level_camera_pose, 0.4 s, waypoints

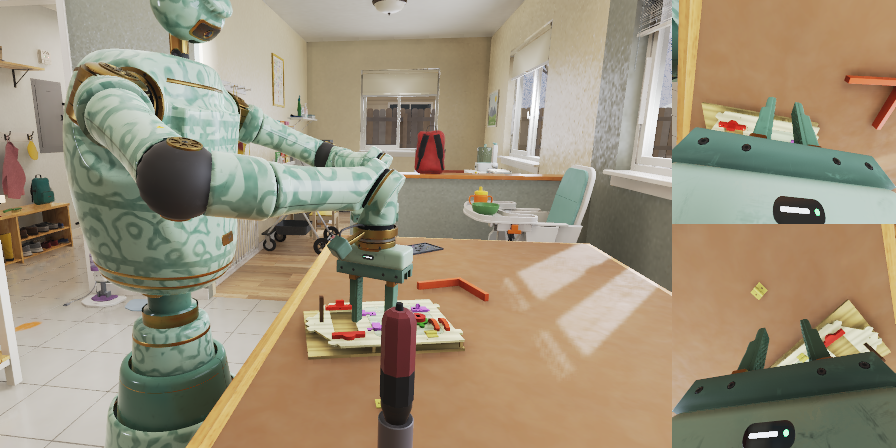R 60 291 664, -1 100 0, -88 -1 48, 45. L 96 285 1069, 1 100 0, 99 -1 10, 24. Base. Camera 410, 0 20 98, 100 0 0
R515573416499600500412499548045 L524571517501600500599499510024 B500500500

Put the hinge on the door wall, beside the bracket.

R521580407500600500413500549045 L520564526500600500599500511024
